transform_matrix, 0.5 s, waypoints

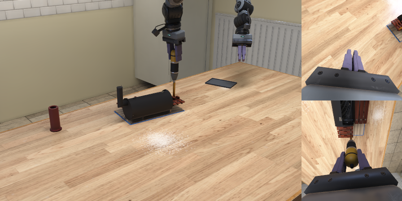R 333 -135 233, 0 11 -99, -100 0 0, 35. L 409 250 173, 42 -48 -77, -76 -65 -1, 8. Base. Camera 1435 -1183 647, -71 59 -38, 64 77 -1
right matrix: 0.004 -1.000 -0.003 0.333 -0.994 -0.004 0.112 -0.135 -0.112 0.002 -0.994 0.233; gripper: 0.035
left matrix: 0.494 -0.764 0.416 0.409 -0.596 -0.646 -0.477 0.250 0.633 -0.012 -0.774 0.173; gripper: 0.008
base: 0.000 0.000 0.000

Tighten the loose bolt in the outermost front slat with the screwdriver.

right matrix: 0.004 -1.000 -0.001 0.336 -0.994 -0.004 0.113 -0.136 -0.113 0.000 -0.994 0.255; gripper: 0.000
left gripper: 0.009
